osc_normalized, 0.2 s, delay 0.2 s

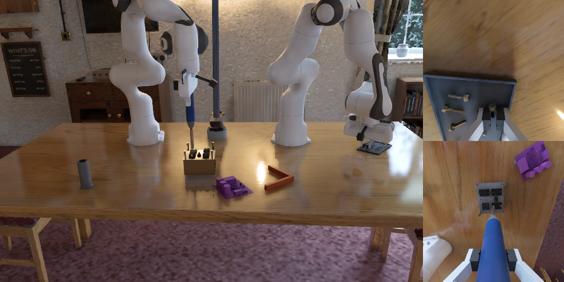R 407 -57 286, -1 0 -100, 100 0 -1, 32. L 145 682 15, 0 0 -100, -56 -83 0, 7. Camera 1678 177 585, -93 -12 -34, -11 99 -4

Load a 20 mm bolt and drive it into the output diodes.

[0.000, 0.000, 0.000, 0.000, 0.000, 0.000, 1.00, 0.000, 0.000, 0.000, 0.000, 0.000, 0.000, 1.00]
